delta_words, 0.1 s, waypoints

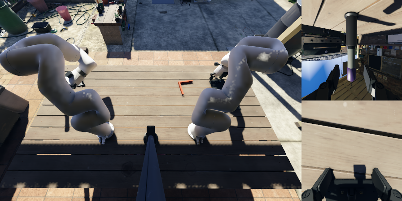R 598 774 631, 0 100 0, 99 0 15, 89. L -617 630 431, -72 26 -65, 67 0 -74, 56. Camera 788, 0 89 46, 100 0 0

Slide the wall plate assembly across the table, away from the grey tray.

R right 0 ccw 1 close 1 L right 0 tipaway 0
